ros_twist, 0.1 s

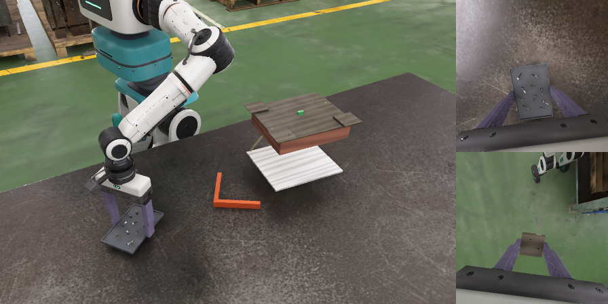R 539 -456 278, 0 0 -100, 48 88 0, 58. L 387 501 33, -1 0 -100, 40 -92 0, 96. Base. Camera 694 1205 802, -54 -59 -59, -74 68 0

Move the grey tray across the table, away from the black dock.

right_twist: {linear: {x: 0.000, y: 0.000, z: 0.000}, angular: {x: 0.00, y: 0.00, z: 0.00}}
right_gripper: {position: 0.048}
left_twist: {linear: {x: 0.010, y: 0.006, z: 0.150}, angular: {x: 0.00, y: 0.00, z: 0.00}}
left_gripper: {position: 0.086}
cmd_vel: {linear: {x: 0.000, y: 0.000}, angular: {z: 0.00}}
